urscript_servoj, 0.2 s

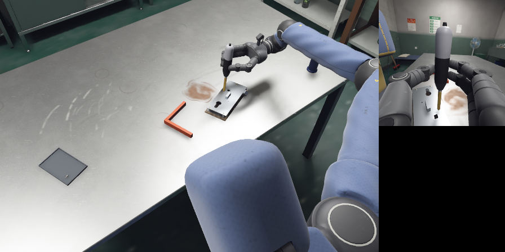R joints 88 59 -102 61 -48 97 119, 831 -466 167, -11 99 1, 99 11 0, 26, tips 0 -26 176, 15 23 178, -15 23 177. Torso joints 512. Base. Camera -23 142 997, 58 -30 -76, -46 -89 0
servoj([1.5428, 1.0211, -1.7806, 1.0635, -0.8436, 1.6865, 2.0754])
rq_move(211)
set_thumb([0.000, -0.026, 0.176])
set_index([0.015, 0.023, 0.178])
set_middle([-0.015, 0.023, 0.177])
set_torso([0.512])
set_base([0.000, 0.000, 0.0000])

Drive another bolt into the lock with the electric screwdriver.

servoj([1.5406, 1.0207, -1.7846, 1.0625, -0.8410, 1.6838, 2.0738])
rq_move(236)
set_thumb([0.000, 0.003, 0.163])
set_index([0.015, -0.001, 0.168])
set_middle([-0.015, 0.001, 0.169])
